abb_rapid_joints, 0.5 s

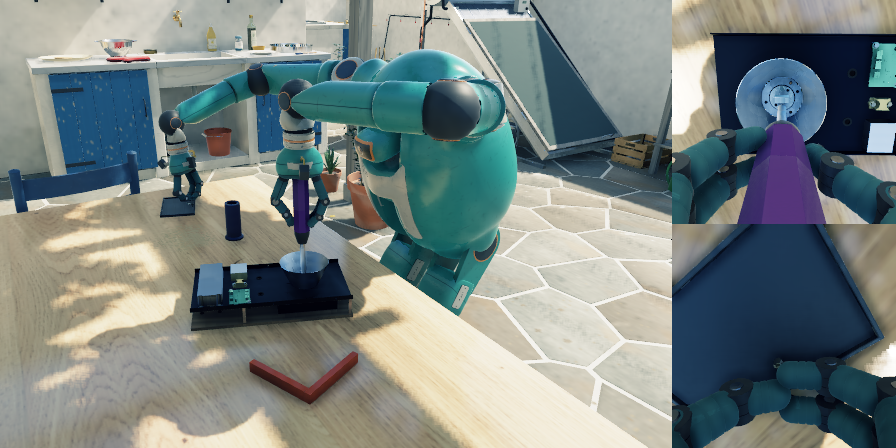R joints 67 82 -64 75 102 -74 147, 482 -475 15, -9 14 -99, -78 -62 -1, 0, tips 0 -5 128, 12 4 130, -12 4 130. L joints 106 66 -76 116 -82 87 50, 438 154 178, 0 2 -100, 92 -40 -1, 22, tips 0 20 145, 12 -19 145, -12 -19 145. Torso joints 431. Base. Camera 892 1031 590, -48 -78 -39, -86 52 1
T_ROB_R: MoveAbsJ [67.4,81.6,-64.5,74.6,102.4,-74.3,147.3], vmax, fine, tool0;
T_ROB_R: g_MoveTo 0.0;
T_ROB_R: Set_thumb [0.0,-4.9,128.0];
T_ROB_R: Set_index [11.5,4.2,129.7];
T_ROB_R: Set_middle [-11.5,4.2,129.8];
T_ROB_L: MoveAbsJ [106.5,65.6,-76.4,115.7,-82.2,86.9,50.1], vmax, fine, tool0;
T_ROB_L: g_MoveTo 22.1;
T_ROB_L: Set_thumb [0.0,19.9,144.9];
T_ROB_L: Set_index [11.5,-19.4,145.3];
T_ROB_L: Set_middle [-11.5,-19.4,145.4];
Set_torso [430.5];
Set_base [0.0,0.0,0.0];

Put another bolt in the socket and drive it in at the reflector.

T_ROB_R: MoveAbsJ [67.6,81.4,-64.5,74.3,102.4,-74.4,147.3], vmax, fine, tool0;
T_ROB_R: g_MoveTo 0.5;
T_ROB_R: Set_thumb [0.0,-3.1,127.0];
T_ROB_R: Set_index [11.5,3.3,129.3];
T_ROB_R: Set_middle [-11.5,3.1,129.3];
T_ROB_L: MoveAbsJ [106.0,65.7,-76.6,116.1,-82.8,86.5,50.3], vmax, fine, tool0;
T_ROB_L: g_MoveTo 7.0;
T_ROB_L: Set_thumb [0.0,3.4,137.9];
T_ROB_L: Set_index [11.5,-6.4,141.3];
T_ROB_L: Set_middle [-11.5,-6.8,141.4];
Set_base [-0.1,0.0,0.0];
